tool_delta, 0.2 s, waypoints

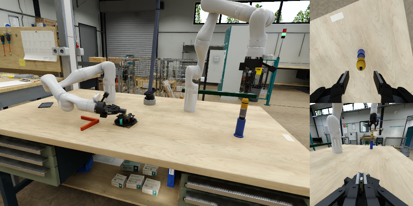R -180 331 922, 99 14 3, 3 0 -100, 6. L 458 151 804, 0 100 0, -57 0 -82, 56. Camera 410, 1 29 96, 100 -3 0

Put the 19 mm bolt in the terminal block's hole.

R500500500500500500515 L499499508
